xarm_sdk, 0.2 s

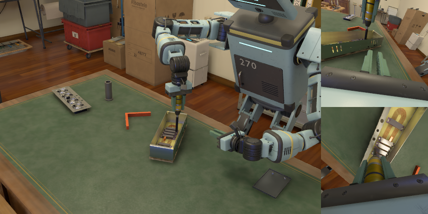R 510 -141 156, 2 3 -100, 93 -36 0, 32. L 500 62 115, -17 -97 -18, -99 17 0, 12. Base. Camera 1550 775 918, -62 -62 -48, -71 70 2
right.set_servo_cartesian([509.8, -141.0, 156.2, 179.8, -1.9, 68.8])
right.set_gripper_position(250)
left.set_servo_cartesian([500.1, 62.1, 115.1, -178.9, -79.9, -100.9])
left.set_gripper_position(93)
base.move(0.0, 0.0, 0.0)

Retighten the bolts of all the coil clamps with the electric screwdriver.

right.set_servo_cartesian([495.8, -147.9, 163.8, 179.8, -1.8, 68.8])
right.set_gripper_position(3)
left.set_servo_cartesian([499.9, 62.2, 115.2, -178.7, -80.1, -101.1])
base.move(0.0, -0.2, 0.0)
